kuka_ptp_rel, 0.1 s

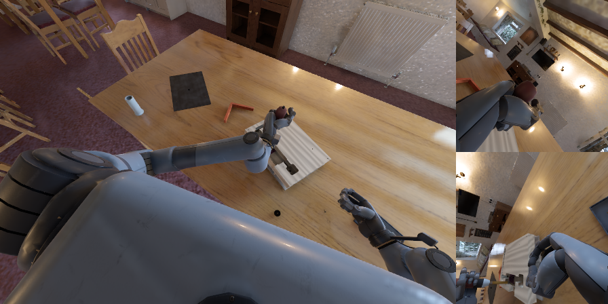R joints -49 49 11 125 125 -31 31, 359 -287 120, 35 94 1, 77 -29 -57, 0, tips 18 39 107, 24 50 109, 6 43 72, -13 41 64. L joints 19 29 -52 120 135 56 -22, 539 -59 220, 66 -75 -7, -75 -66 -4, 0, tips 38 -59 105, 24 -37 70, 6 -36 69, -13 -33 63. Torso joints 672. Base. Head 21 62. Camera 110 23 647, 44 17 -88, 36 -93 0

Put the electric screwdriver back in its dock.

L: PTP_REL {A1 0.88, A2 -0.43, A3 0.15, A4 -0.81, A5 1.92, A6 0.52, A7 -1.64}
L: SET_index({index_x 0.0, index_y 0.0, index_z 0.9})
